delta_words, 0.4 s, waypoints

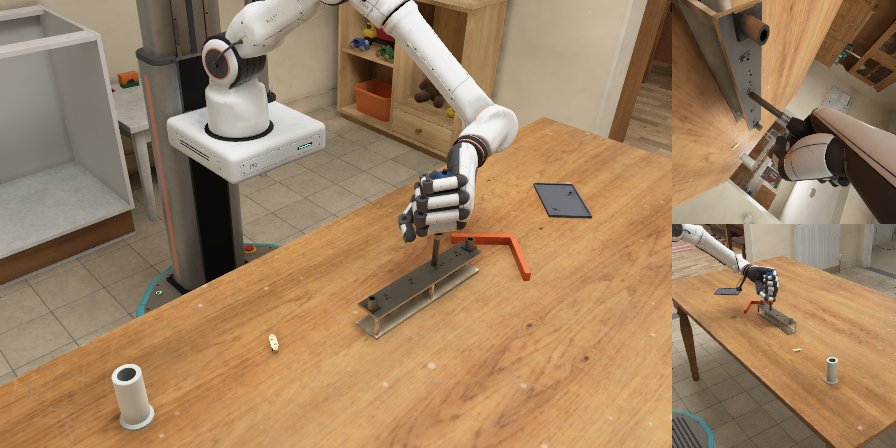R 103 554 865, -94 17 -29, 32 17 -93, 0, tips 49 92 145, 29 59 90, 8 56 92, -14 51 85, -31 49 80. Base. Camera 717, 1 55 84, 100 -1 0

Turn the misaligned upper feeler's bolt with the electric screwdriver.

R right 10 near 25 ccw 17t499501500i500501496m499510495r499510494l500507492 B500499500
